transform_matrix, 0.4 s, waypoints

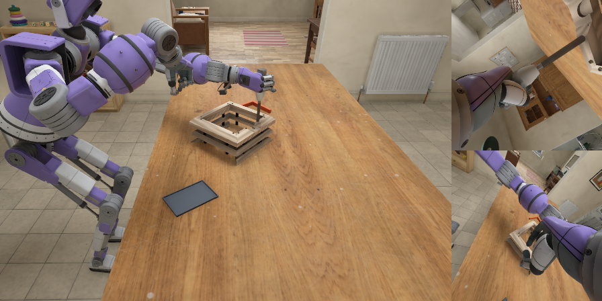R 480 -214 274, 1 1 -100, 32 95 1, 3, tips 18 34 107, 18 60 108, 6 43 74, -10 40 66. L 808 -63 251, 93 37 -8, -37 93 3, 0, tips 35 -65 103, 20 -38 68, 6 -37 67, -9 -34 62. Base. Camera 605 -1076 638, 2 83 -56, 100 -2 1
right matrix: -0.948 0.318 0.007 0.480 0.318 0.948 0.005 -0.214 -0.005 0.007 -1.000 0.274; gripper: 0.003; thumb: 0.018 0.034 0.107; index: 0.018 0.060 0.108; middle: 0.006 0.043 0.074; ring: -0.010 0.040 0.066
left matrix: -0.082 -0.368 0.926 0.808 0.004 0.929 0.370 -0.063 -0.997 0.034 -0.075 0.251; gripper: 0.000; thumb: 0.035 -0.065 0.103; index: 0.020 -0.038 0.068; middle: 0.006 -0.037 0.067; ring: -0.009 -0.034 0.062
base: 0.000 0.000 0.000

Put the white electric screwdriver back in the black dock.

right matrix: -0.948 0.318 0.006 0.481 0.318 0.948 0.005 -0.215 -0.004 0.007 -1.000 0.274; index: 0.019 0.060 0.108; middle: 0.006 0.044 0.073
left matrix: -0.072 -0.406 0.911 0.805 0.003 0.913 0.407 -0.061 -0.997 0.033 -0.065 0.254; thumb: 0.034 -0.069 0.100; index: 0.020 -0.045 0.058; middle: 0.006 -0.046 0.059; ring: -0.010 -0.044 0.052
